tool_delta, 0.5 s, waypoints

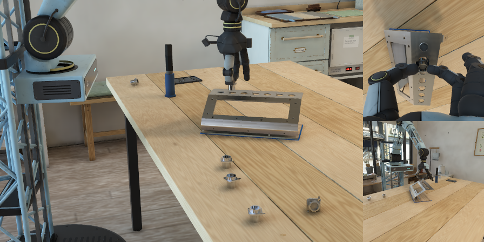R 159 436 1771, 0 100 -1, 30 0 95, 18, tips 0 -24 158, 30 100 173, 0 17 160, -30 100 174. Camera 579, -1 31 95, 100 3 0

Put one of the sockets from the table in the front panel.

R497501505500518499485t500503498i500500500m500497499r500500500
